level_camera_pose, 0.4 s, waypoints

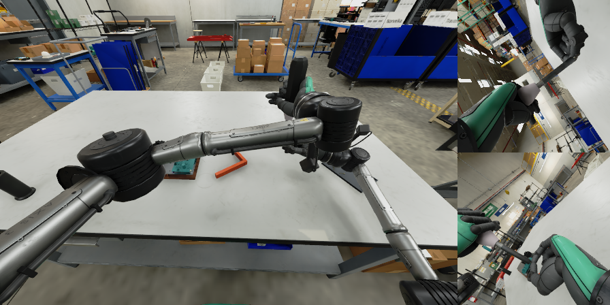R 162 309 363, -95 -7 -30, -30 0 95, 0, tips 17 39 107, 19 51 108, 6 45 63, -10 43 56, -22 42 51. L 115 179 402, -63 17 76, -78 -6 -63, 0, tips 16 -63 116, 22 -47 118, 4 -31 116, -9 -36 73, -23 -36 70. Base. Head 2 29. Camera 435, 0 68 73, 100 1 0
R540577341405493470470500595000t500500500i500500500m500500500r500500500l500500500 L529545350437517576422494437000t500500500i500500500m500500500r500500500l500500500 B500500500 E500500

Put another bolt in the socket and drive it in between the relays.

R540577341405493470469500595000t502514492i504488491m500500501r500499500 L532544353460515590408495460001t509490494i497511494r500497493l502497489
